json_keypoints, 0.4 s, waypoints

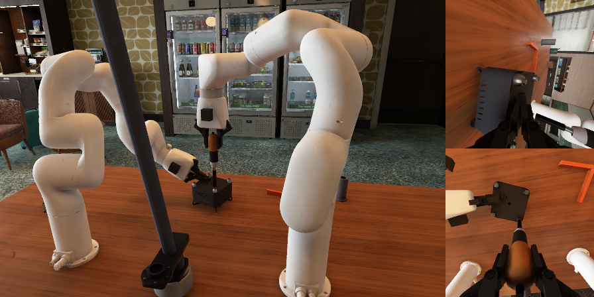R 367 -26 275, 0 0 -100, -14 -99 0, 34. L 450 51 99, -4 -89 -46, -2 -46 89, 4. Camera -569 -264 582, 92 20 -33, 21 -98 -2
{"right": {"points": [366.8, -25.0, 394.9, 370.5, 1.1, 274.7, 362.7, -52.2, 275.0]}, "left": {"points": [453.7, 157.0, 154.1, 449.3, 45.2, 109.2, 449.7, 56.3, 88.0]}}

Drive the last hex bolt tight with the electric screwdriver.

{"right": {"points": [366.8, -25.0, 395.7, 368.1, -15.6, 275.7, 365.2, -35.4, 275.8]}, "left": {"points": [452.3, 156.9, 150.9, 447.8, 45.0, 105.9, 448.2, 56.9, 83.3]}}
